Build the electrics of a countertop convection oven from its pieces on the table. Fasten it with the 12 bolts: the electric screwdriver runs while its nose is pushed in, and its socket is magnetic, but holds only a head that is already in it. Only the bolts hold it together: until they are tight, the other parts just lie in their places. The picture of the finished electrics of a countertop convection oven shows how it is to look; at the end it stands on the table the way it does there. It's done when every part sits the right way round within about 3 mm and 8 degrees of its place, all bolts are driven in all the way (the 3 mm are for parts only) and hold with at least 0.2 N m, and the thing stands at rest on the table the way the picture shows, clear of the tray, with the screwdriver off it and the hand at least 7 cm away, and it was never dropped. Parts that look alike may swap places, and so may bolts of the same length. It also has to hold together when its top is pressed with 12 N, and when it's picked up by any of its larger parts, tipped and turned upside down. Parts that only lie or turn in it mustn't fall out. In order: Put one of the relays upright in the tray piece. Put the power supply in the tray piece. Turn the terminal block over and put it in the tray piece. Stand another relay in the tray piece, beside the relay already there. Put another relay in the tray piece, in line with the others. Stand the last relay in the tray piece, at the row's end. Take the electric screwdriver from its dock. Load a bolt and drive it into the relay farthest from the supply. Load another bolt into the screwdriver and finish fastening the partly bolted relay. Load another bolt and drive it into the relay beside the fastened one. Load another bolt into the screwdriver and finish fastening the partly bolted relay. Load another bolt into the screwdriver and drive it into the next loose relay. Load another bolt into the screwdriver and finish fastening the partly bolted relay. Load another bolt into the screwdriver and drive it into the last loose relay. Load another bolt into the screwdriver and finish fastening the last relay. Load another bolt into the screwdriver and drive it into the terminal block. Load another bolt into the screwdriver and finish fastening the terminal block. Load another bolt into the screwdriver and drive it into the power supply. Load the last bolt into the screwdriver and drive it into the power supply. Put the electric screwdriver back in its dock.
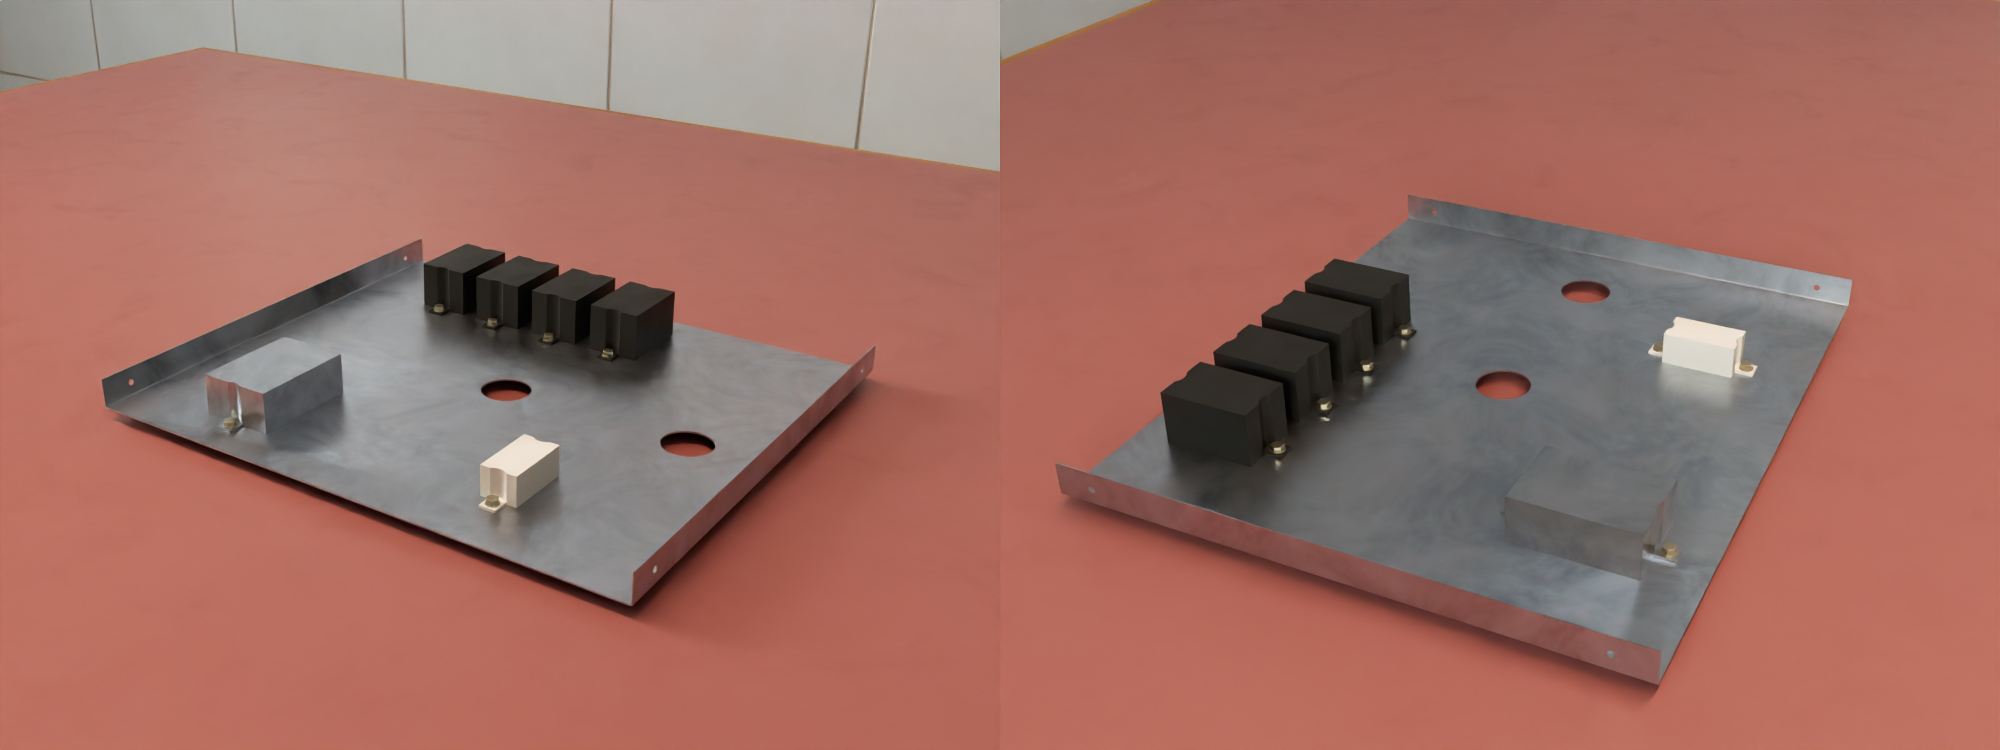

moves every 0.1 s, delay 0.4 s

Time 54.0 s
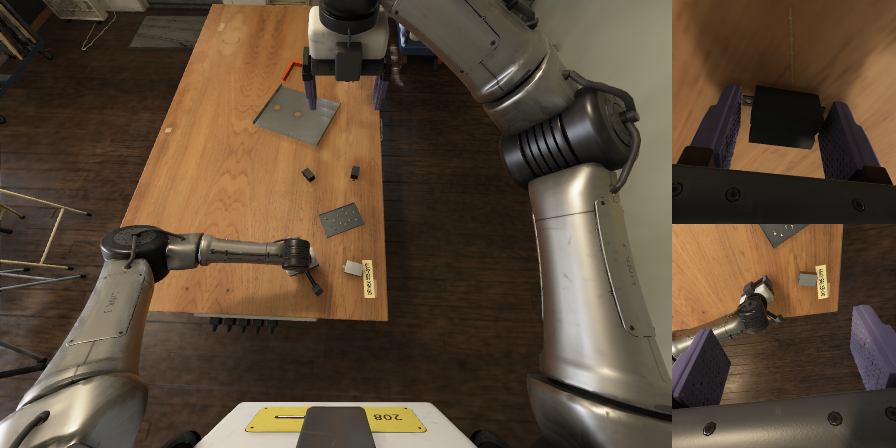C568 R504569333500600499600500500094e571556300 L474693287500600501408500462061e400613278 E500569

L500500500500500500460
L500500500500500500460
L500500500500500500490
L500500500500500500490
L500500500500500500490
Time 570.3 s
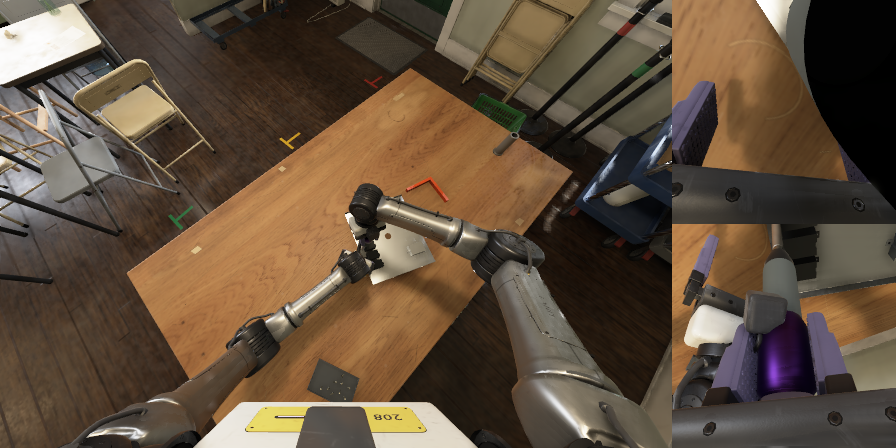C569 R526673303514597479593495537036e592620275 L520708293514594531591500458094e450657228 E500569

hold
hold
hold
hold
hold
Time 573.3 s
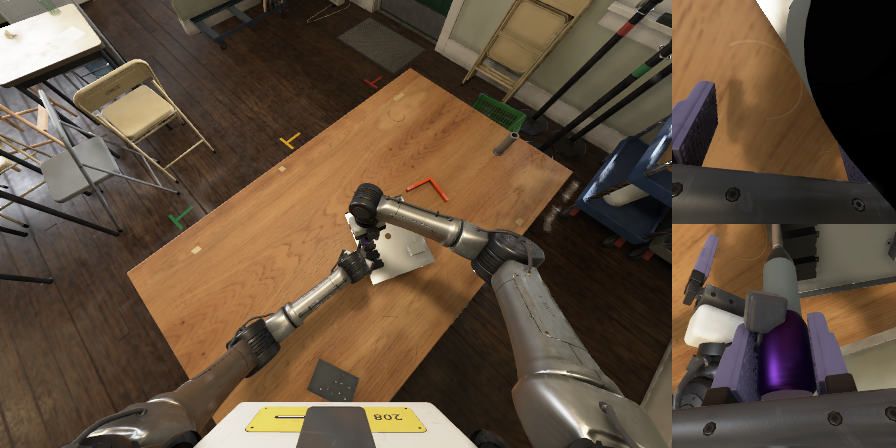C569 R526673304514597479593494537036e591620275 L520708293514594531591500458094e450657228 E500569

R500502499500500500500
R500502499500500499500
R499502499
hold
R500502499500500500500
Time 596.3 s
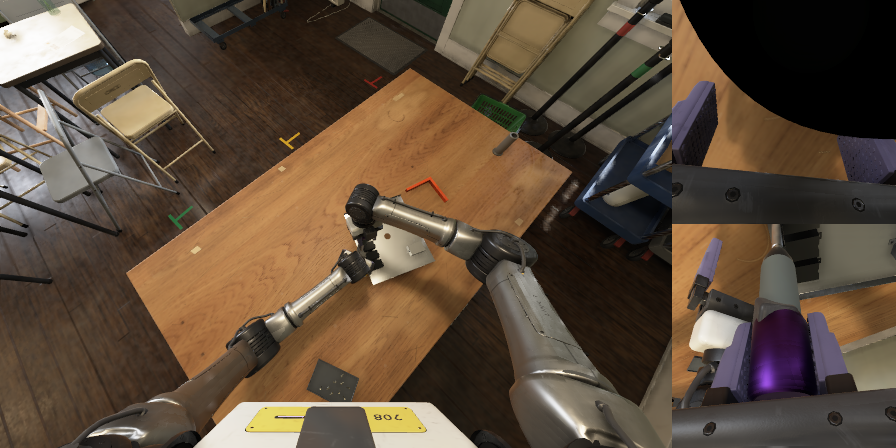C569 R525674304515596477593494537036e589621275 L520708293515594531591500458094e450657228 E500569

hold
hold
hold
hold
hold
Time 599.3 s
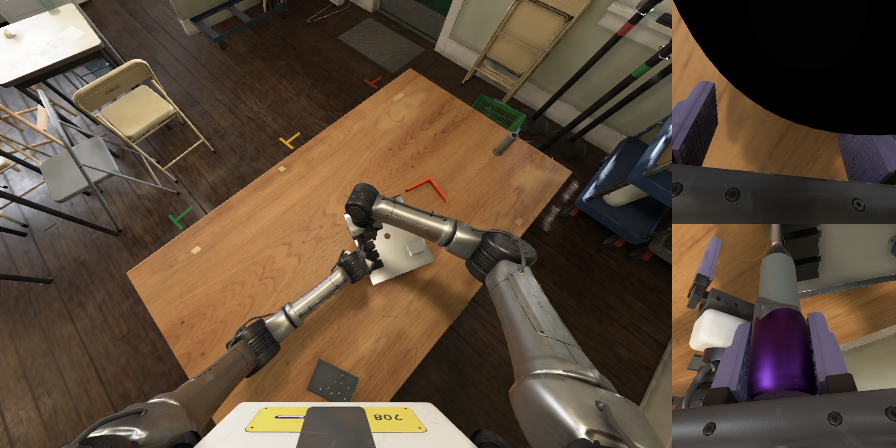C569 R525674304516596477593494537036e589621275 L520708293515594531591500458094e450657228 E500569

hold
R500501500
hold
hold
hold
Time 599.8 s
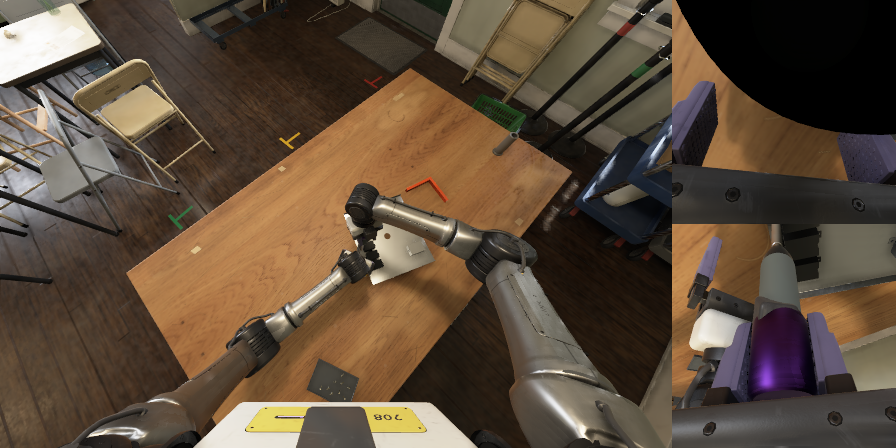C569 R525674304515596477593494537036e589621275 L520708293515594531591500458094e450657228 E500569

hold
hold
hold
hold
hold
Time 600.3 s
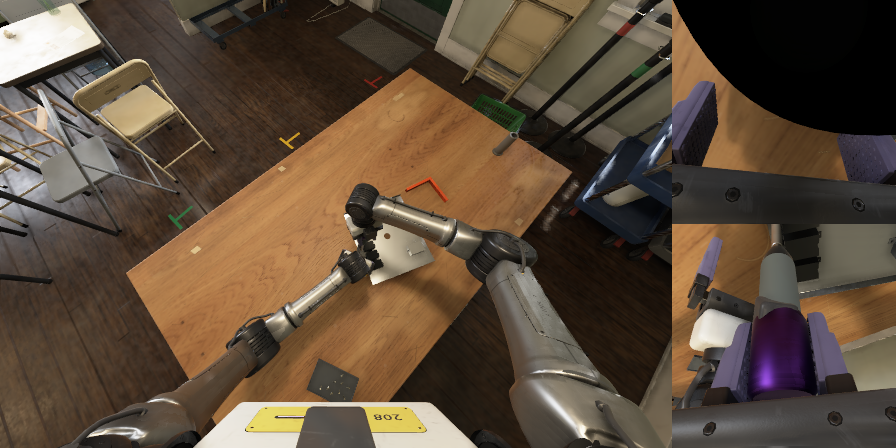C569 R525674304515596477593494537036e589621275 L520708293515594531591500458094e450657228 E500569

hold
hold
R500502500
R500501500
hold
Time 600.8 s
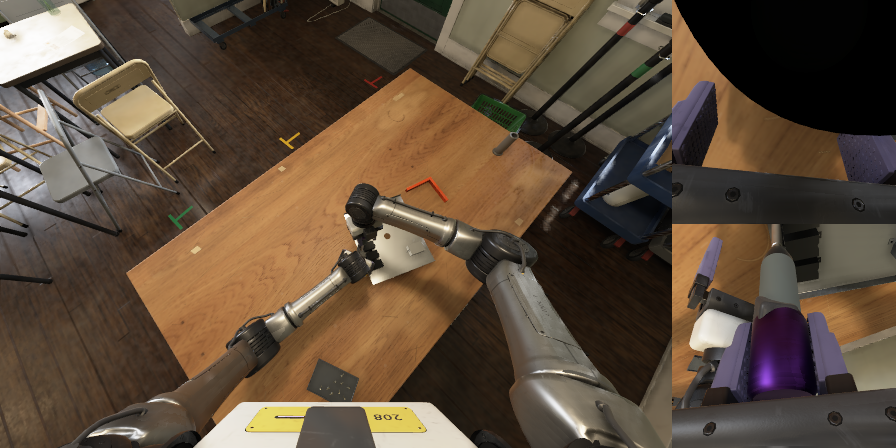C569 R525674304515596477593494537036e589621275 L520708293515594531591500458094e450657228 E500569

hold
hold
hold
R501501499502500498500
hold
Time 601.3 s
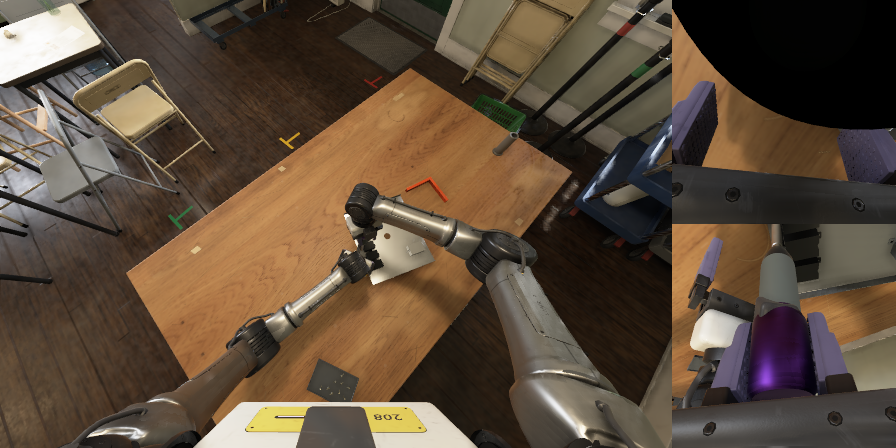C569 R525674304516596477593494537036e589621275 L520708293514594531591500458094e450657228 E500569

hold
hold
hold
hold
hold
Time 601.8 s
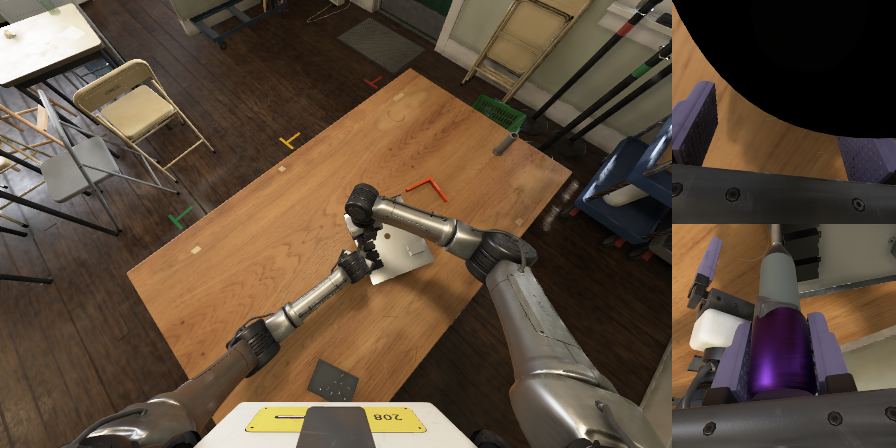C569 R525674304516596477593494537036e589621275 L520708293515594531591500458094e450657228 E500569

hold
hold
hold
hold
hold
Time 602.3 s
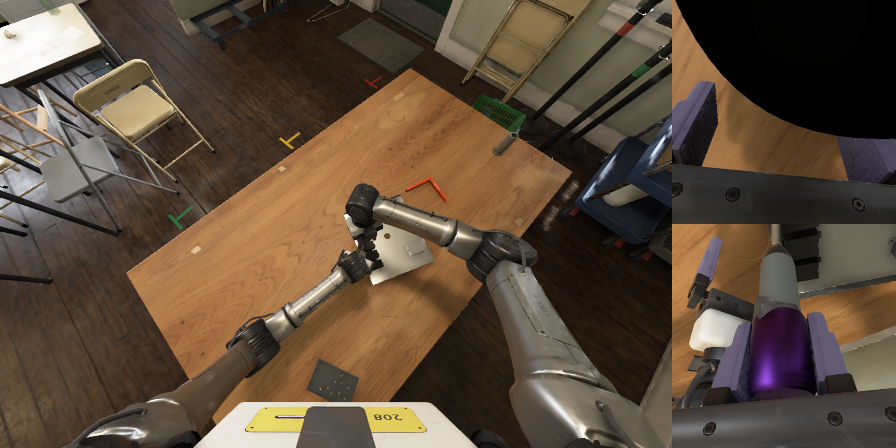C569 R525674304515596477593494537036e589621275 L520708293515594531591500458094e450657228 E500569

hold
hold
hold
hold
hold
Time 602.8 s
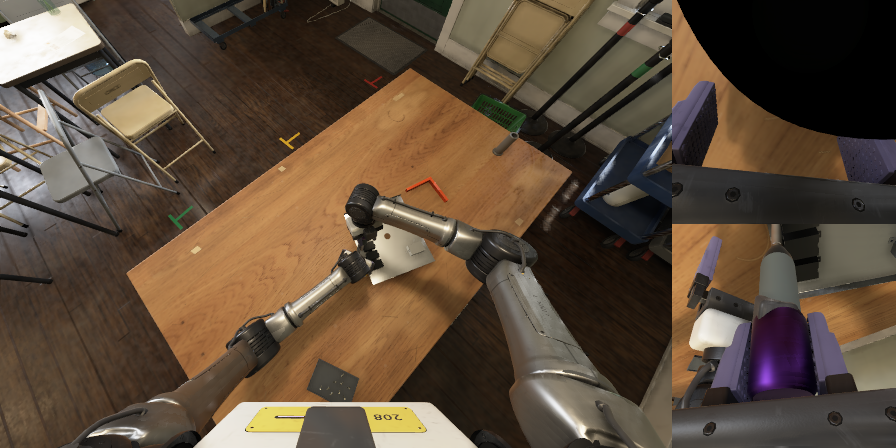C569 R525674303515596478593494537036e589621275 L520708293515594531591500458094e450657228 E500569

hold
hold
hold
hold
hold
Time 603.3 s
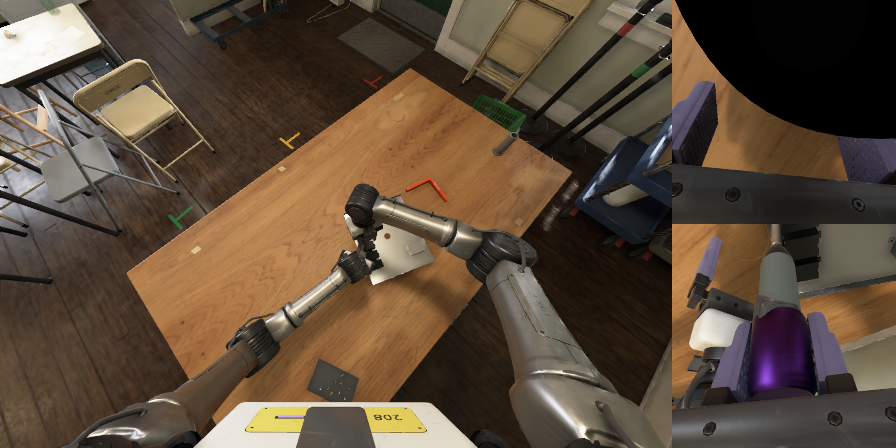C569 R525674304516596477593494537036e589621275 L520708293514594531591500458094e450657228 E500569

hold
hold
hold
hold
hold
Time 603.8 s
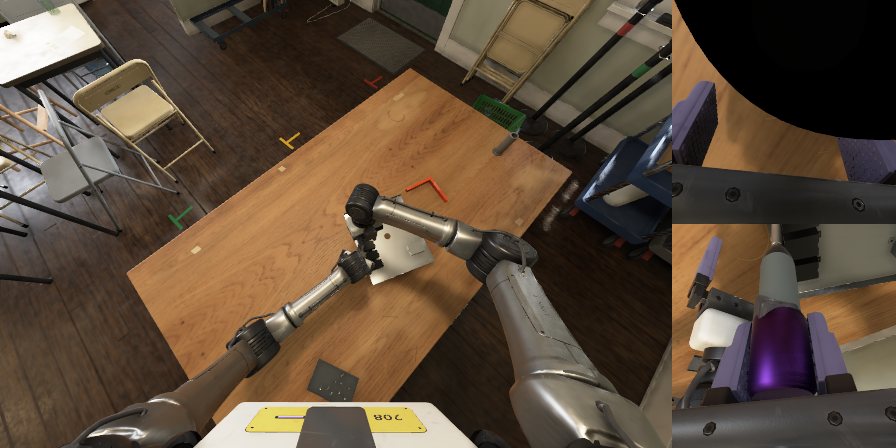C569 R525674304515596477593494537036e589621275 L520708293514594531591500458094e450657228 E500569

hold
hold
hold
hold
hold
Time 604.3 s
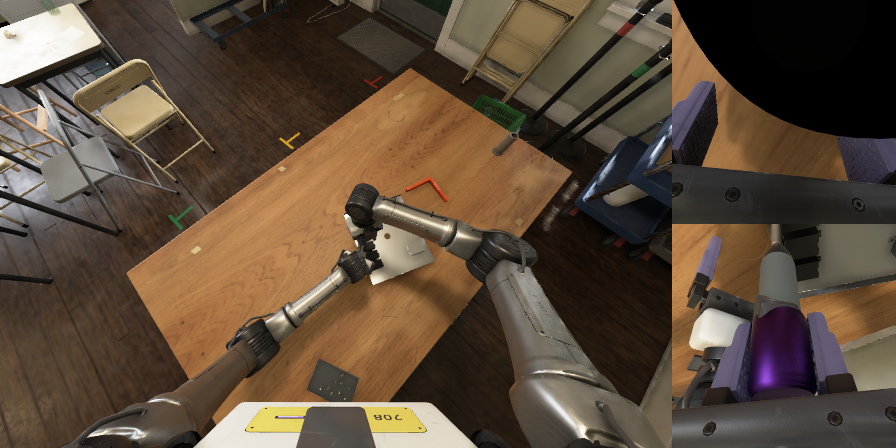C569 R525674303516596477593494537036e589621275 L520708293515594531591500458094e450657228 E500569

hold
hold
hold
hold
hold
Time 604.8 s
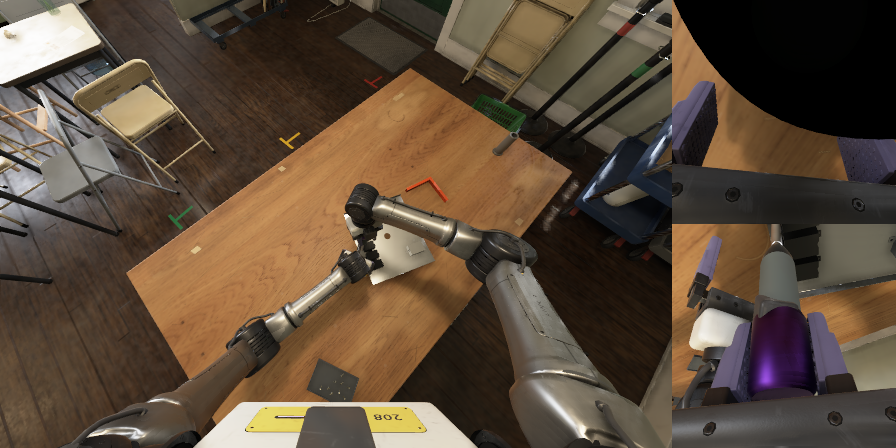C569 R525674303516596477593494537036e589621275 L520708293515594531591500458094e450657228 E500569

hold
hold
hold
hold
R500502501
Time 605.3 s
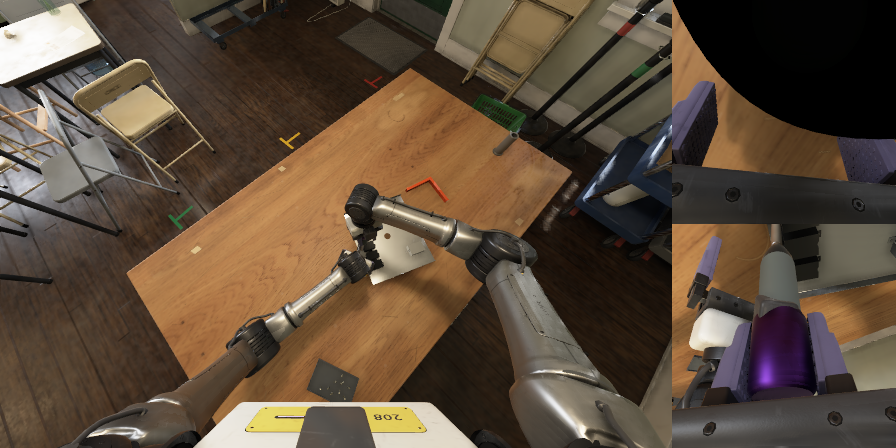C569 R525674303516596477593494537036e589621275 L520708293514594531591500458094e450657228 E500569

hold
R500501501
R500502500501500499500
hold
hold
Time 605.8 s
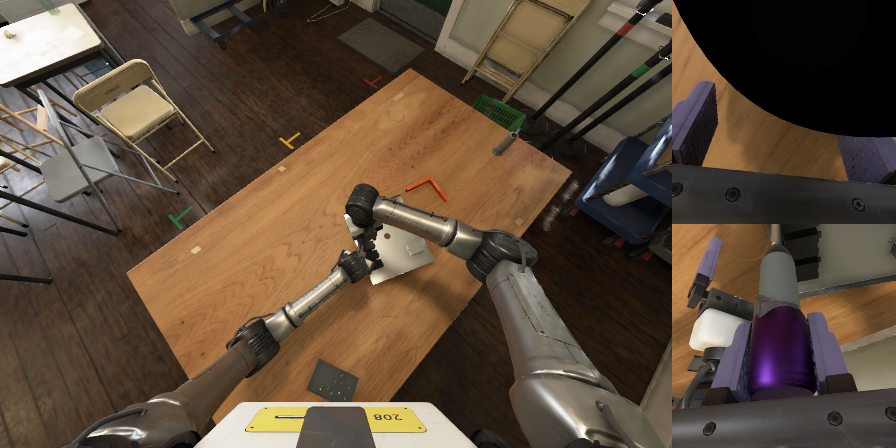C569 R525674304516596477593494537036e589621275 L520708293515594531591500458094e450657228 E500569

R500501499500500500500
hold
R499501499
hold
R499501498500500500500
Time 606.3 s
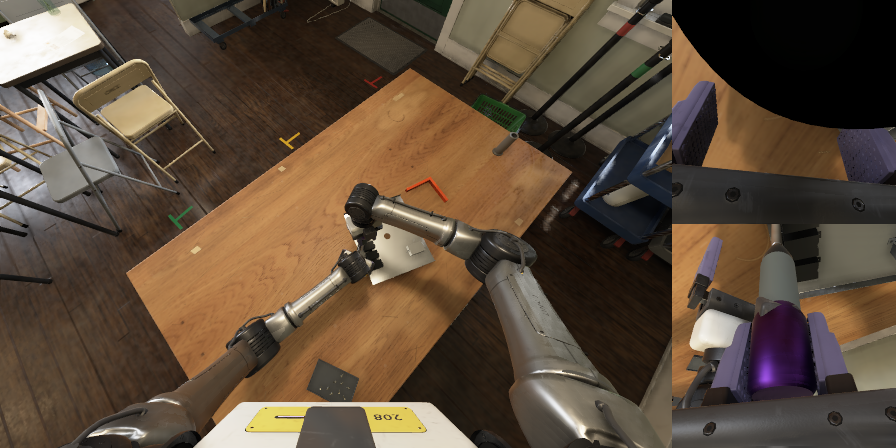C569 R525674304516596477592494538036e589621275 L520708293515594531591500458094e450657228 E500569

hold
hold
hold
hold
hold
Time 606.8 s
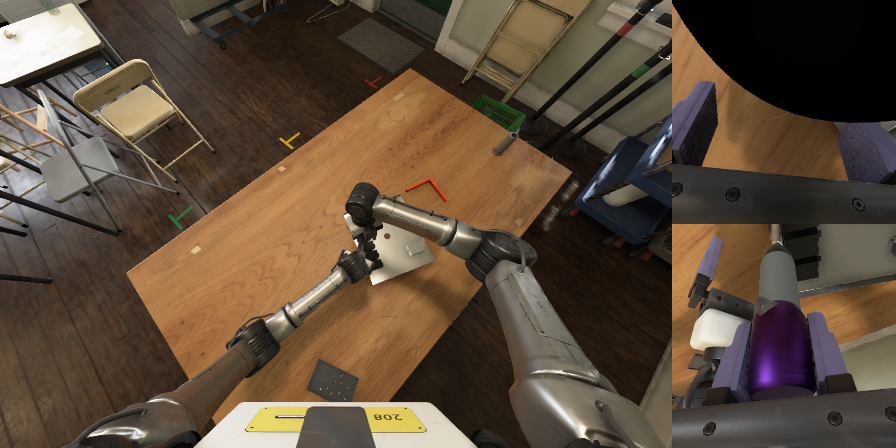C569 R525674304515596476593494537036e589621275 L520708293515594531591500458094e450657228 E500569

hold
hold
hold
hold
hold
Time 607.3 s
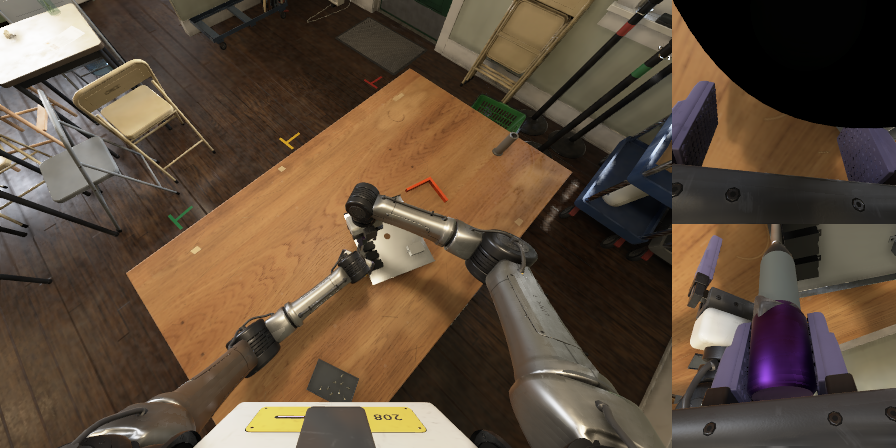C569 R525674304515596476593494537036e589621275 L520708293515594531591500458094e450657228 E500569

hold
hold
hold
R498500499
hold
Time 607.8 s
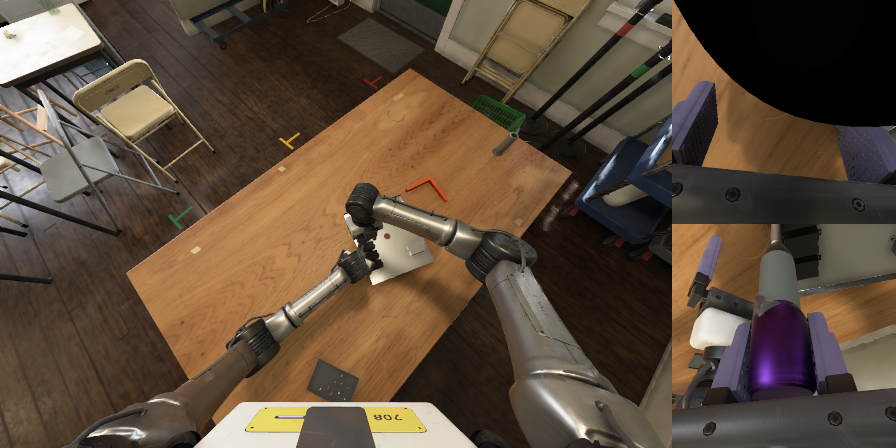C569 R525674304515596476593494537036e589621275 L520708293515594531591500458094e450657228 E500569

R498500499
R498500499
R498499499
hold
R499499500
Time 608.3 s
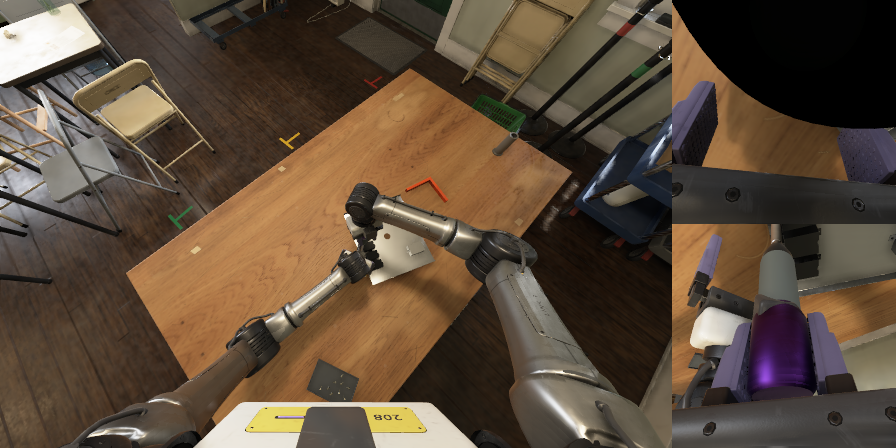C569 R525673304515596476593494537036e589621275 L520708293515594531591500458094e450657228 E500569

hold
R499498500
hold
hold
R499498500
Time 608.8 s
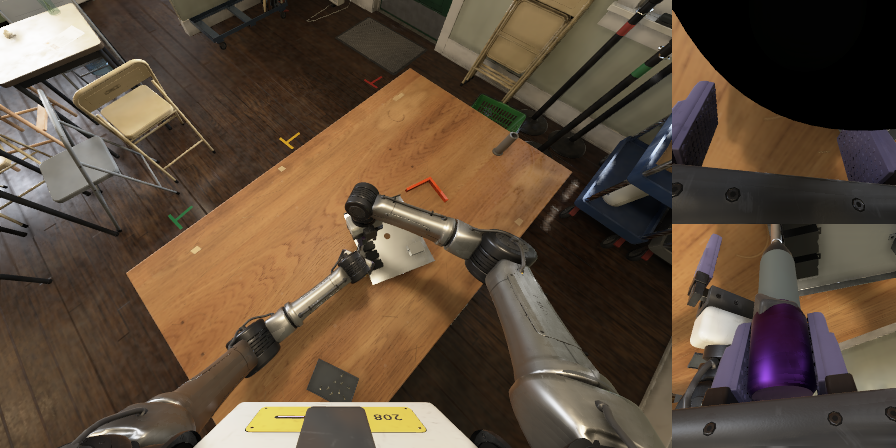C569 R525673304515596476593494537036e589621275 L520708293515594531591500458094e450657228 E500569

R499497500
hold
hold
hold
hold
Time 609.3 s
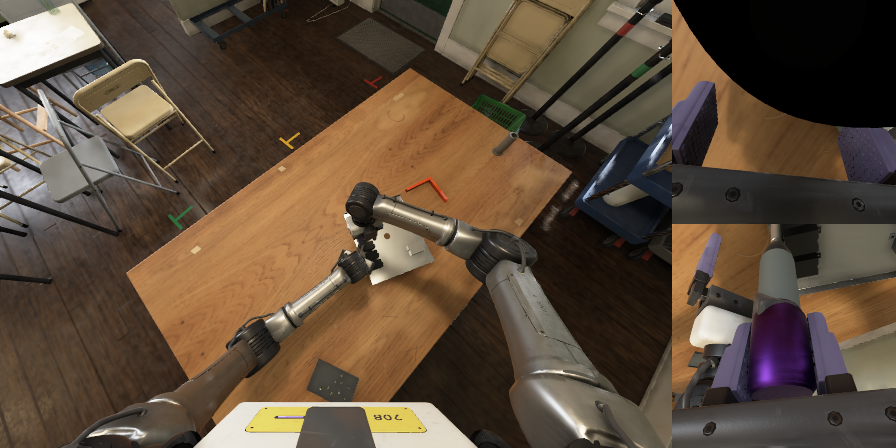C569 R525673303515596476593494537036e589621275 L520708293515594531591500458094e450657228 E500569

hold
hold
hold
hold
hold
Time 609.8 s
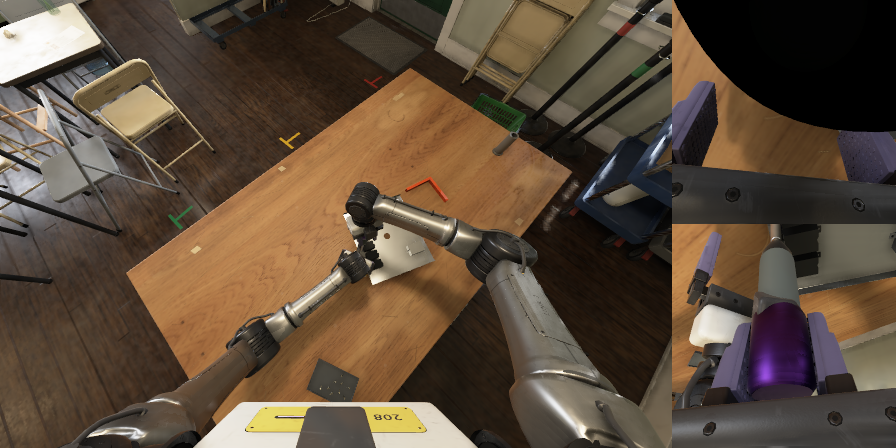C569 R525673303515596475593495537036e589621275 L520708293515594531591500458094e450657228 E500569

hold
hold
hold
hold
hold
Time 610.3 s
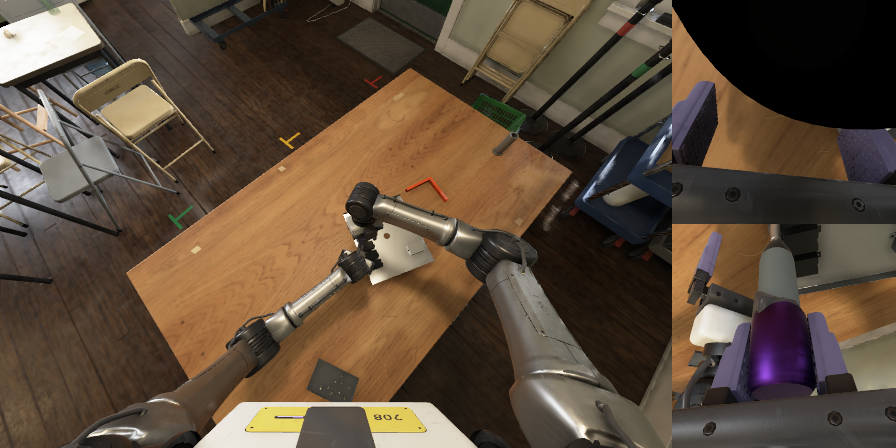C569 R525673303515596475593495537036e589621275 L520708293515594531591500458094e450657228 E500569

hold
hold
hold
hold
hold
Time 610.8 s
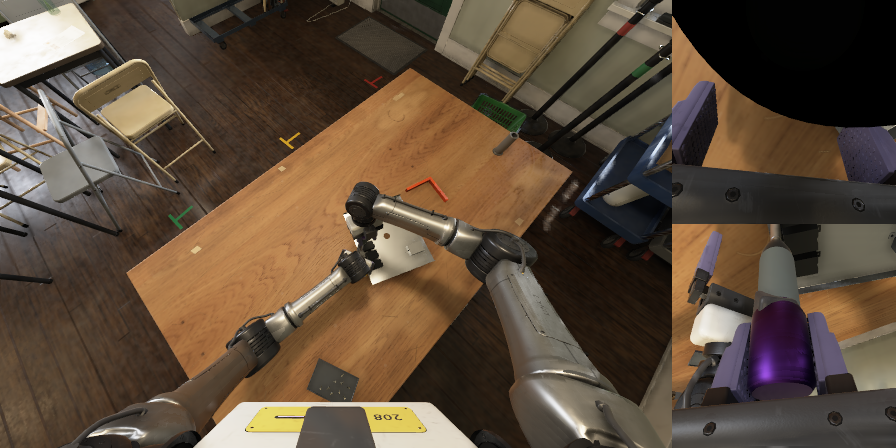C569 R525673303515596475593495537036e589621275 L520708293514594531591500458094e450657228 E500569

hold
hold
hold
R500500501
R500499501
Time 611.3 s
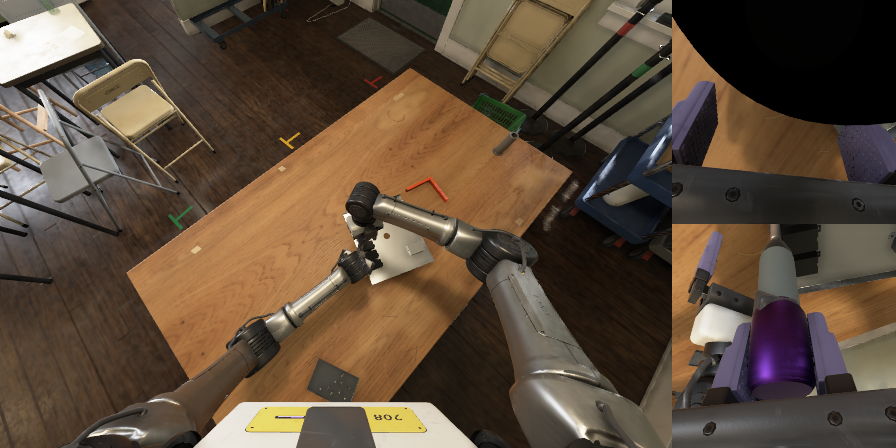C569 R525673303515596475593495537036e589621275 L520708293515594531591500458094e450657228 E500569

hold
hold
hold
hold
hold
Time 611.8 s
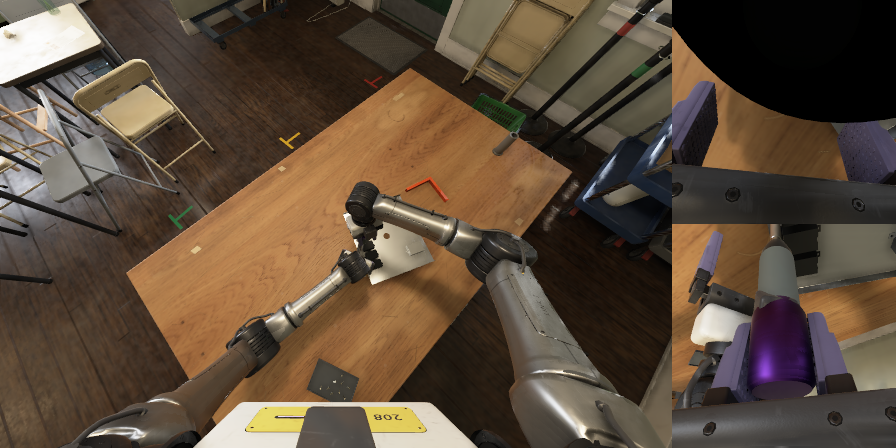C569 R525673303515596475593495537036e589621275 L520708293514594531591500458094e450657228 E500569

hold
hold
hold
hold
hold
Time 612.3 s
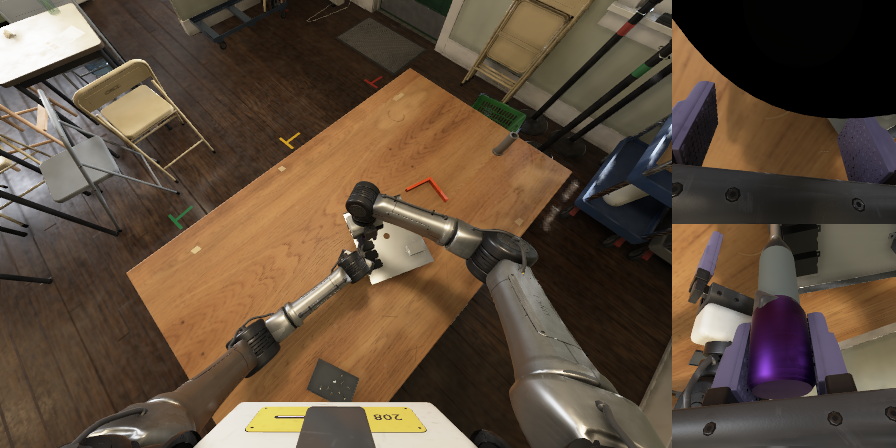C569 R525673304515596475593495537036e589621275 L520708293515594531591500458094e450657228 E500569

hold
R499501500
R500500500
hold
hold
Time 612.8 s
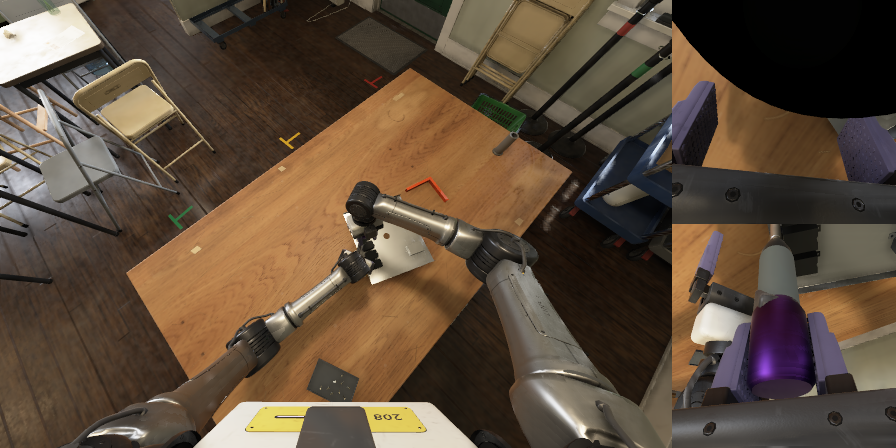C569 R525673303515596475593495537036e589621275 L520708293515594531591500458094e450657228 E500569

hold
hold
hold
hold
hold
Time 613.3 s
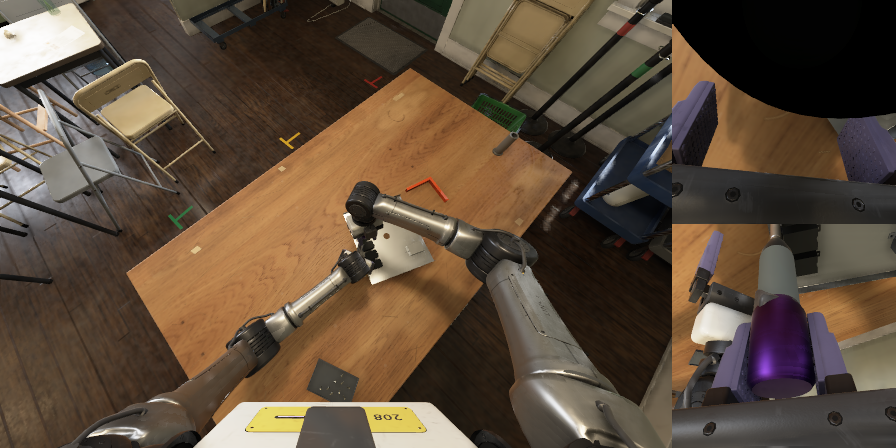C569 R525672303515596475593495537035e589621275 L520708293515594531591500458094e450657228 E500569

hold
hold
hold
hold
hold
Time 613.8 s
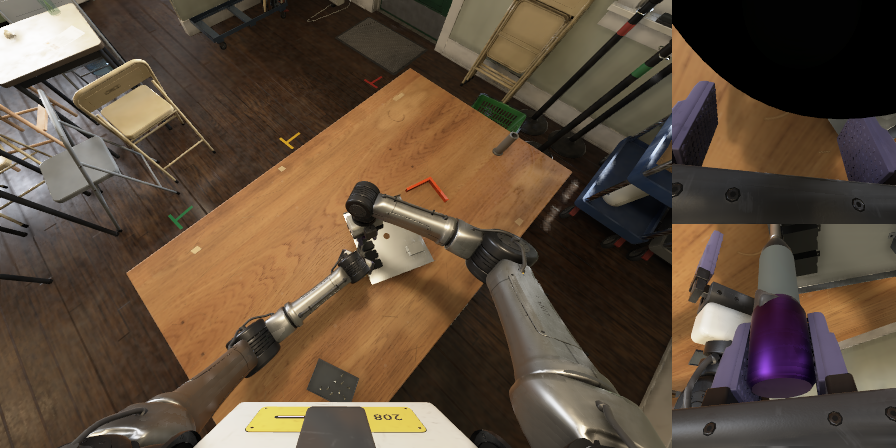C569 R525672303515596475593495537036e589621275 L520708293515594531591500458094e450657228 E500569

hold
hold
hold
R500502500
R500501500
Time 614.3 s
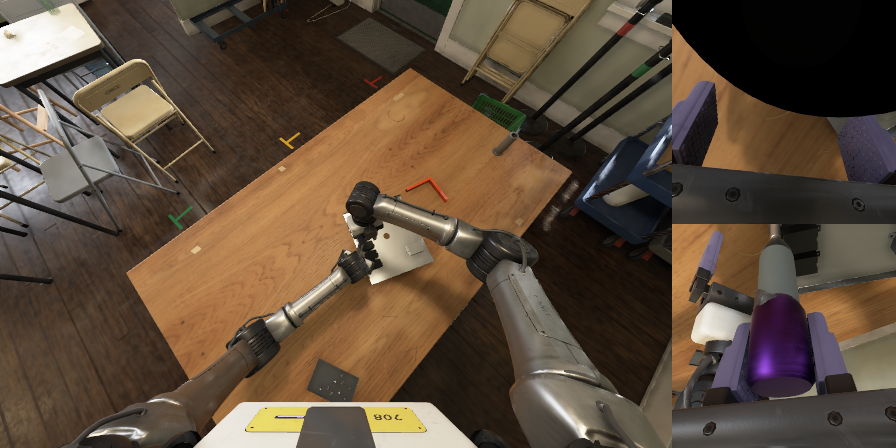C569 R525672303515596475593495537036e589621275 L520708293515594531591500458094e450657228 E500569

hold
hold
hold
hold
hold
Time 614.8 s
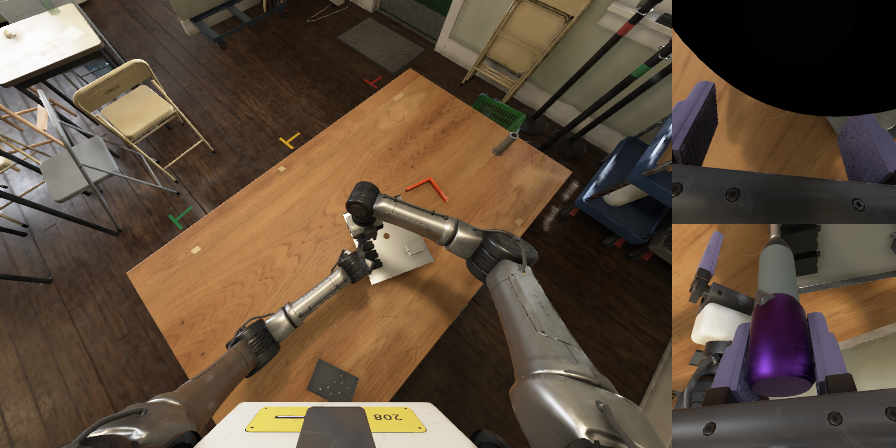C569 R525672303515596475593495537036e589621275 L520708293515594531591500458094e450657228 E500569

hold
hold
hold
hold
Le492497512
